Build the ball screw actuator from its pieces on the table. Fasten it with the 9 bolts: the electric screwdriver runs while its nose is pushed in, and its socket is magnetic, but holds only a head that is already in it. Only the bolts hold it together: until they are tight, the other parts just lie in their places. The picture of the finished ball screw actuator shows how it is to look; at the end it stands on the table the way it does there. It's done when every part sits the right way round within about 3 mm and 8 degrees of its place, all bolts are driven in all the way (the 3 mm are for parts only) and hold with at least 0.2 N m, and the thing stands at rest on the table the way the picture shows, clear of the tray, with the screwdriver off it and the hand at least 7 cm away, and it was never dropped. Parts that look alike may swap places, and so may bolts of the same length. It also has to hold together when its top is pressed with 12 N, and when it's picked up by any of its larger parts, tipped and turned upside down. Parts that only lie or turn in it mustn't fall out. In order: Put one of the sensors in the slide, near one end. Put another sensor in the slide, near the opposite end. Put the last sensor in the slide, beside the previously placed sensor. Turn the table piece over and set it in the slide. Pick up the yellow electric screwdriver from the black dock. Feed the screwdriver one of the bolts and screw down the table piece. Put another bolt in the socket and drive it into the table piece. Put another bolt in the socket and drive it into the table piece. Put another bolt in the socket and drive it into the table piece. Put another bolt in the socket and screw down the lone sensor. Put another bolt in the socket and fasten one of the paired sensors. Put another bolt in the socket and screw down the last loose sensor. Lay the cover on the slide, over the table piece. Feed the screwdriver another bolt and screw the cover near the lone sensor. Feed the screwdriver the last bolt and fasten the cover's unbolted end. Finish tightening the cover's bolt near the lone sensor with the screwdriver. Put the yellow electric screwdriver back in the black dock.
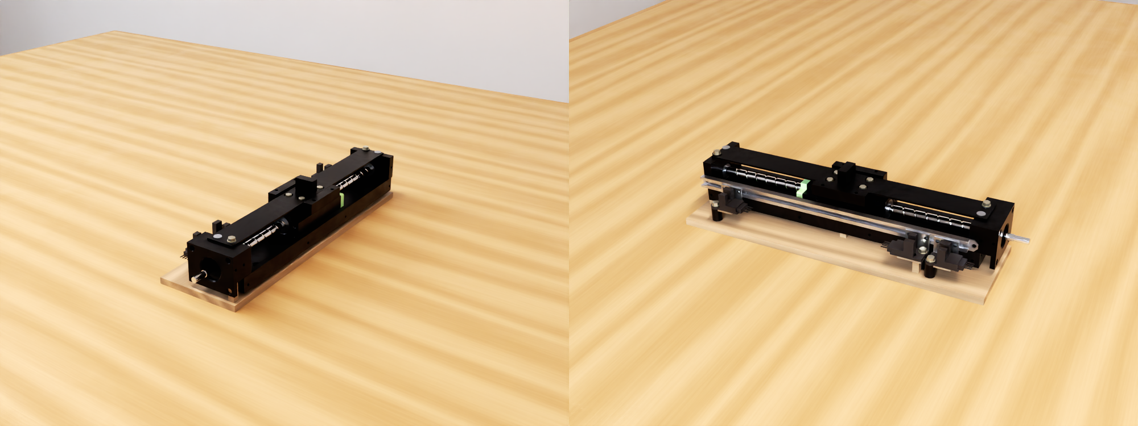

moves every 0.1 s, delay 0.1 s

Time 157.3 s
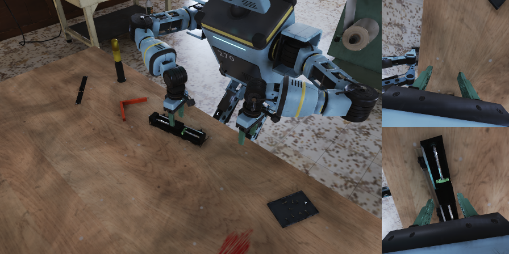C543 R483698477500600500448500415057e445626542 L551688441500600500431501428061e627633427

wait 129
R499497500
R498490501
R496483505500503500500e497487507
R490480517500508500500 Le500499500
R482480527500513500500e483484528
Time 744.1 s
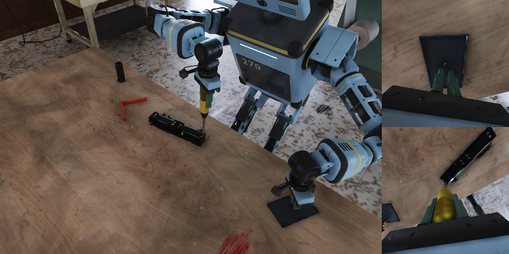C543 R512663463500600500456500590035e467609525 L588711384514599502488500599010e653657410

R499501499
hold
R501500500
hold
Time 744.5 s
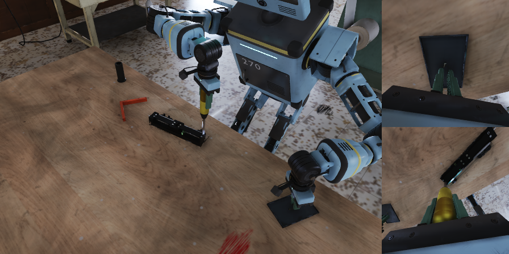C543 R512664462500600500456500590035e467609525 L588711384514599502488500599010e653657410

R501500501
R500500501
R499500500
R500500499
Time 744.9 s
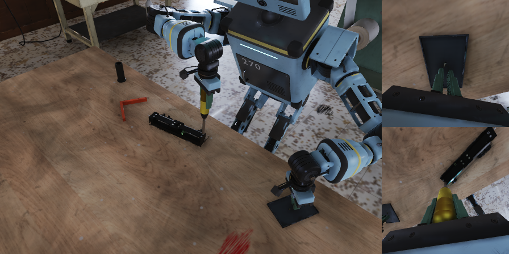C543 R512664463500600500456500590035e467609525 L588711384514599502488500599010e653657410

R502500499
R503500500
hold
R501500501
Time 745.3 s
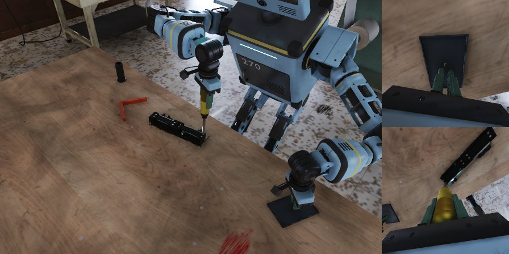C543 R513664462499600500456499590035e468609524 L588711384514599502488500599010e653657410

R500500500
R499501498
R500501499
R500502500
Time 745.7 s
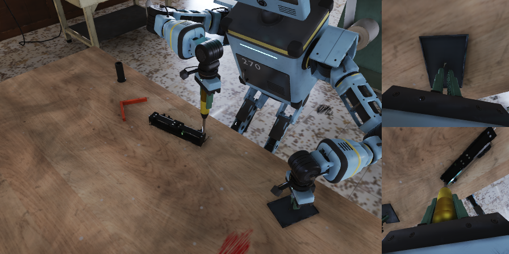C543 R512664462499600500456499590035e467609524 L588711384514599502488500599010e653657410

hold
R500503500
hold
hold
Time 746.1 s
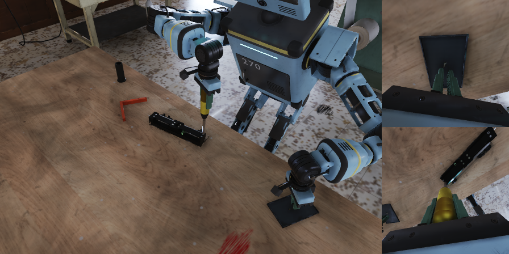C543 R512664462499600500456500590035e467609525 L588711384514599502488500599010e653657410

R500499500500500500500
hold
hold
hold
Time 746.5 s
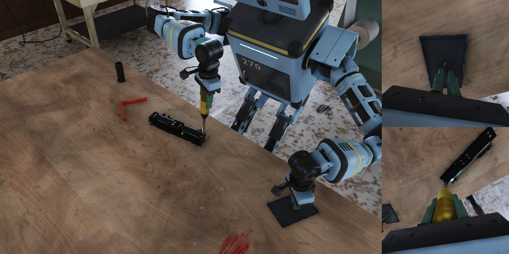C543 R513664462499600500456499590035e467609524 L588711384514599502488500599010e653657410

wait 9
R500500500
R500499500
hold
R500498500
hold
hold
R499499500
R498499500
R498500499
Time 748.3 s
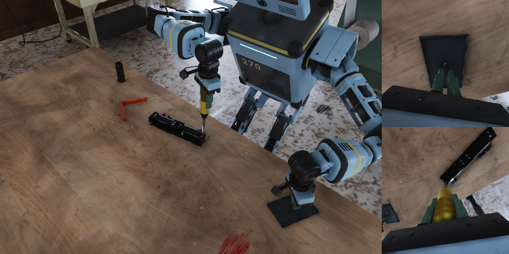C543 R512664462499600500456500590035e467609525 L588711384514599502488500599010e653657410

hold
R501499499
R502500500
R500499501
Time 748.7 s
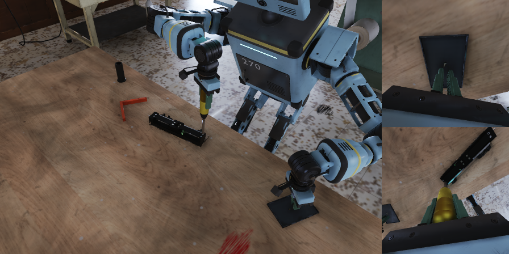C543 R512664462499600500456499590035e467609525 L588711384514599502488500599010e653657410

R498499501
R498499499
R500500498500500500500
R501500499
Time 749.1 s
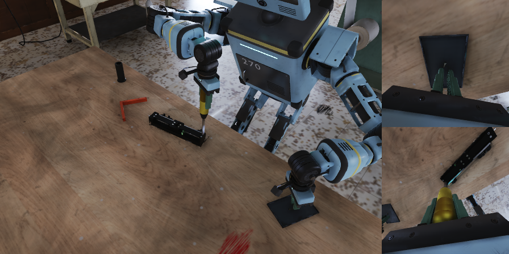C543 R512664462500600500456500590035e467610525 L588711384514599502488500599010e653657410

R501499501
hold
hold
R500500500
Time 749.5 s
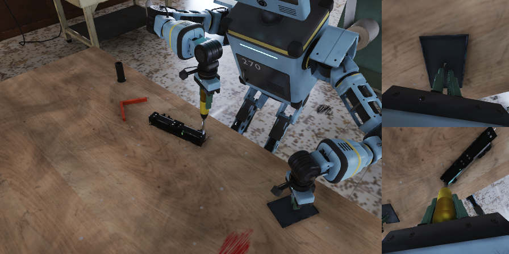C543 R512664462499600500456500590035e467609525 L588711384514599502488500599010e653657410

hold
R500501500
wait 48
L499502499
R500502500 L497505497
R500503500 L497506497
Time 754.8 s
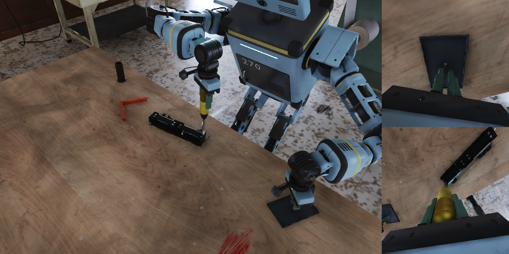C543 R512664462499600500456500590035e467610525 L588711384514599502488500599010e653657410

R501504500 L498506498
L499506498
R500503500 L500505499
L500503500
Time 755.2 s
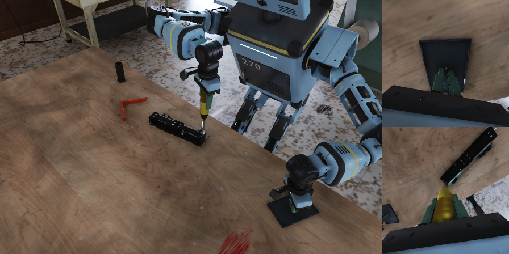C543 R512664462499600500456500590035e467610525 L587714383514599502488500599010e651658410

L500502500
L500502500500500500490
hold
hold
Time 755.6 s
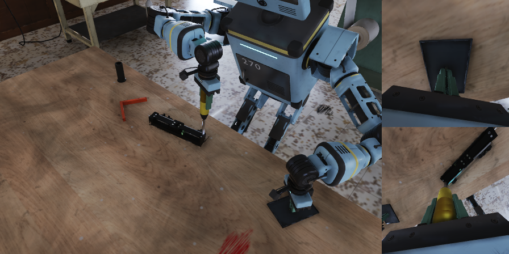C543 R512665462499600500456500590035e467610525 L587714383514599502488500599002e651658410

hold
hold
hold
hold
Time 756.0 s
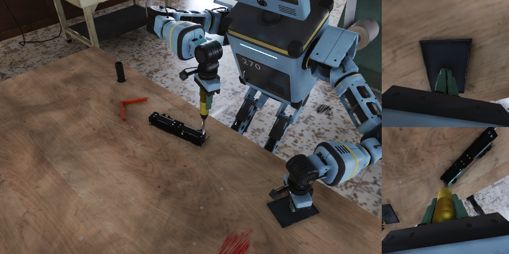C543 R512665462499600500456500590035e467610525 L587714383514599502488500599002e651658410

hold
hold
hold
hold
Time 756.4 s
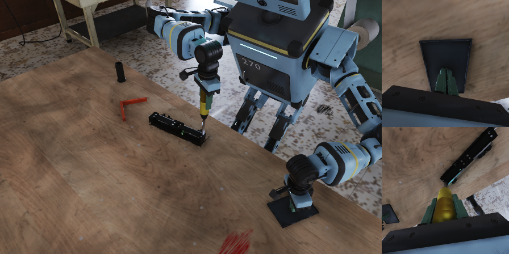C543 R512665462499600500456500590035e467610525 L587714383514599502488500599002e651658410

hold
hold
hold
hold
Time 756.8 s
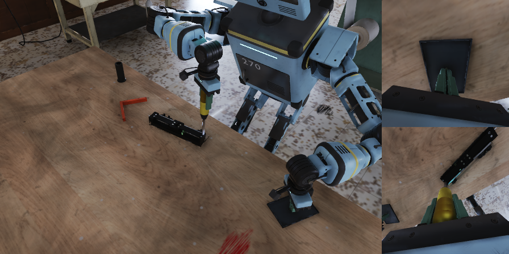C543 R512665462499600500456500590035e467610525 L587714383514599502488500599002e651658410

hold
hold
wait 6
L499496500
L497487501500502500500
